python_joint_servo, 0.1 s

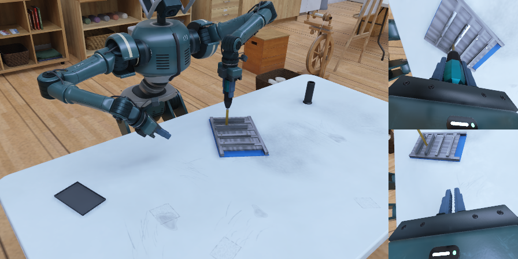R joints 66 79 -72 109 -53 59 -65, 422 -248 898, 13 74 -66, 99 -17 1, 8. L joints 124 33 -113 118 -66 76 -23, 367 104 952, 1 1 -100, 99 -16 1, 33. Torso joints 307. Base. Camera 1356 -873 1575, -67 54 -50, 62 79 3
right.servo_j([1.150, 1.377, -1.251, 1.896, -0.932, 1.029, -1.135])
right.gripper.move(0.008)
left.servo_j([2.168, 0.571, -1.969, 2.057, -1.147, 1.319, -0.400])
left.gripper.move(0.033)
torso.move(0.307)
base.move(0.000, 0.000, 0.000)

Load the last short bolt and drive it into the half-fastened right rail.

right.servo_j([1.151, 1.376, -1.251, 1.895, -0.932, 1.030, -1.134])
right.gripper.move(0.009)
left.servo_j([2.161, 0.576, -1.973, 2.062, -1.153, 1.308, -0.401])
left.gripper.move(0.000)
